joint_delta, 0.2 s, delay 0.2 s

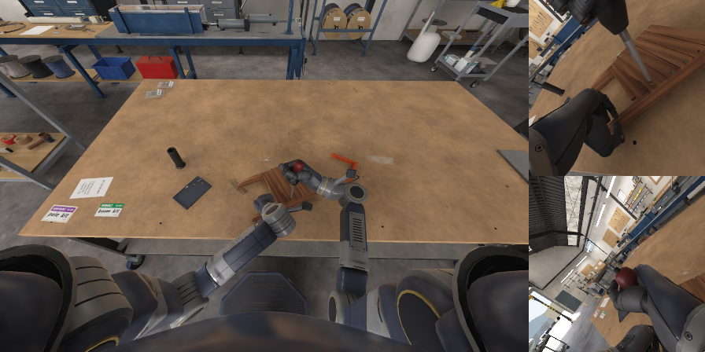R joints 0 2 12 94 92 -78 4, 425 -42 248, -23 97 3, 97 23 7, 0, tips 35 65 102, 20 39 67, 5 37 67, -10 32 63, -22 31 60. L joints -38 9 -16 94 -32 -90 68, 386 -20 51, 0 0 -100, -95 -30 0, 1, tips 17 -35 106, 19 -58 108, 6 -43 74, -10 -40 66, -21 -39 59. Torso joints 608. Base. Head 0 55. Camera 105 -1 699, 57 0 -82, 0 -100 0

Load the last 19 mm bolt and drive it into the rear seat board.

R501506501497495498502500t499503498i500507488m499506491r499509492l500510488 L500500500500500500500501t500500500i500500500m500499500r500500500l500500500 B500500500
